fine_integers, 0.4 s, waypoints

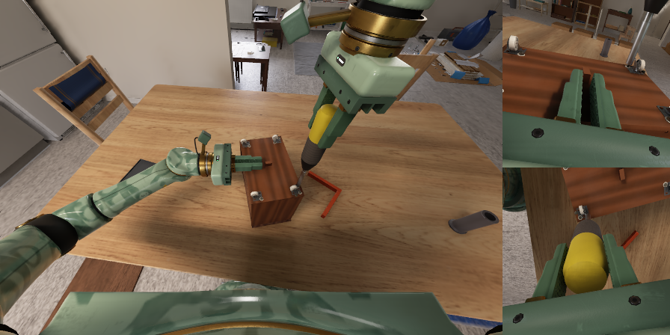R 371 -117 370, -2 9 -100, 99 13 0, 37. L 439 -18 194, 4 -100 -2, -100 -4 0, 10. Base. Head 0 54. Camera 156 0 561, 59 0 -81, 0 -100 0
37079,-11735,36982,-20223,-23099,-873,3699,43863,-1798,19380,12594,-12052,12290,1037,0,0,0,4,9412

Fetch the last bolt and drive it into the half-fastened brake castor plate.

37162,-11757,36689,-20191,-23075,-883,0,43868,-1753,19302,12614,-12109,12320,1036,-1,-1,0,2,9394
